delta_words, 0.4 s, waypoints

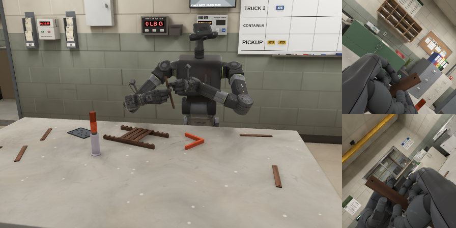R -3 354 1492, 92 -16 36, 32 -23 -92, 7, tips 17 31 107, 18 62 108, 6 45 63, -10 43 56, -22 41 51. L -26 328 1490, -93 4 -36, -34 25 91, 8, tips 17 -31 106, 18 -62 107, 6 -45 62, -10 -43 56, -22 -42 51. Base. Camera 618, 0 31 95, 100 1 0

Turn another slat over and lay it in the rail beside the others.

R right 0 close 7t500503498i501493497m500500500r500500500l500500500 L right 0 open 1t500501500i500499500m500500500r500500500l500500500 B500500500
